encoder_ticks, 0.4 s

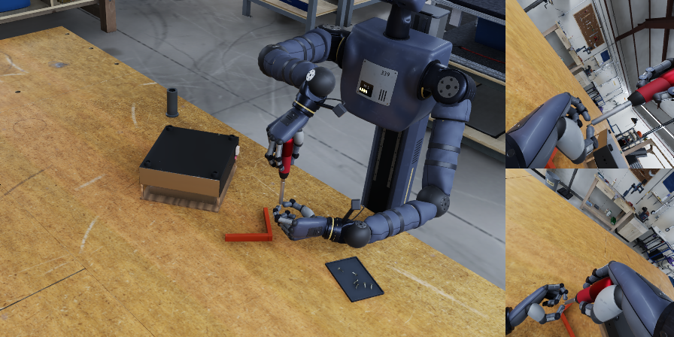R joints 96 -3 -77 62 55 -96 74, 639 67 281, -3 1 -100, 97 -25 -3, 22, tips 15 26 124, 24 63 125, 6 63 125, -10 43 56, -22 42 51. L joints 26 16 -18 75 117 -40 6, 637 60 145, 0 -99 17, -100 0 0, 3, tips 17 -34 106, 18 -61 108, 7 -43 68, -10 -41 59, -22 -41 54. Torso joints 621. Base. Camera 1741 876 1152, -64 -53 -55, -67 74 6
3145,2014,1175,2748,2675,961,2887,22,15,26,124,24,63,125,6,63,125,-10,43,56,-22,42,51,2348,2232,1839,2900,3380,1597,2119,3,17,-34,106,18,-61,108,7,-43,68,-10,-41,59,-22,-41,54,621,0,0,2048

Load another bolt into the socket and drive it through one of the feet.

3152,2017,1169,2751,2685,961,2890,7,17,49,117,22,52,122,6,54,121,-10,42,56,-21,41,52,2347,2233,1839,2901,3379,1597,2120,3,18,-35,106,18,-60,108,6,-43,74,-10,-41,64,-21,-38,58,621,0,0,2048
